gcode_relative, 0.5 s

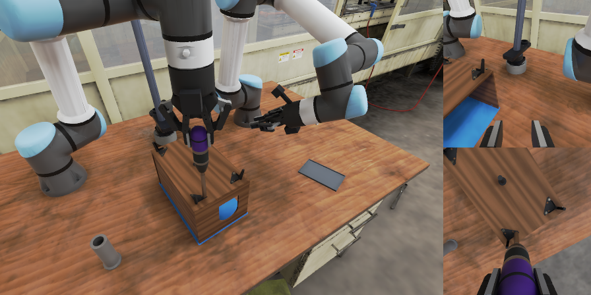R 516 -44 1123, 0 1 -100, 49 87 1, 34. L 383 224 993, -76 -44 -48, -50 87 0, 30. Camera 861 -183 1394, -67 38 -64, 50 87 -2

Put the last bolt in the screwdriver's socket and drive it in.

T1 G91 G1 X0.0 Y0.0 Z-6.5 A0.0 B0.0 C0.0 S23.8
